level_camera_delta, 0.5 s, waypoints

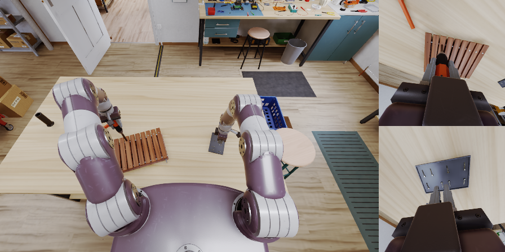R 195 889 479, 0 100 0, 24 0 97, 12. L -401 737 491, 0 100 -2, 95 0 31, 31. Base. Camera 1713, 0 83 55, 100 0 0

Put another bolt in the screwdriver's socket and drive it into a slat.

R509515498498500491497 L498499500500500500469 B500500500
